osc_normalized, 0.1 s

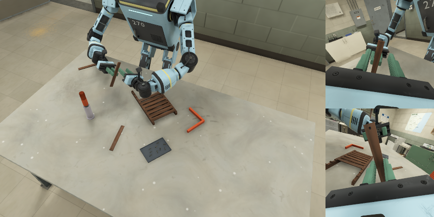R 504 -10 166, 42 91 0, 78 -36 50, 20. L 505 68 223, -42 -91 -1, -78 37 -50, 44. Base. Camera 1352 734 1118, -58 -28 -76, -44 90 0

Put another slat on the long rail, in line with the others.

[0.000, 0.000, 0.000, 0.000, 0.000, 0.000, 1.00, 0.000, -0.007, -0.003, 0.000, 0.000, 0.000, 0.39, 0.000, 0.000, 0.000]
